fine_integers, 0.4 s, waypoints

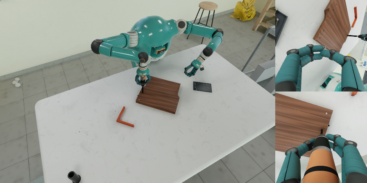R 399 -285 147, 2 1 -100, -49 -87 -2, 25, tips 0 -22 145, 12 21 146, -12 21 146. L 448 82 104, 1 -67 -74, -17 -73 66, 0, tips 0 6 129, 12 -3 130, -12 -3 130. Base. Camera 1151 -687 1065, -58 27 -77, 44 90 -1
39920,-28495,14650,-30277,7909,-216,2541,0,-2163,14482,1152,2099,14579,-1152,2078,14561,44763,8239,10391,23957,-1963,962,0,0,629,12865,1151,-329,12990,-1152,-294,12998,0,0,0

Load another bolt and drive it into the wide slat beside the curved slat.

39891,-28593,13828,-30259,7926,-167,1039,0,-373,13782,1152,754,14159,-1152,776,14167,43872,6800,10462,22359,-6950,3138,33,0,471,12824,1152,-127,12912,-1152,-187,12946,2,-2,0
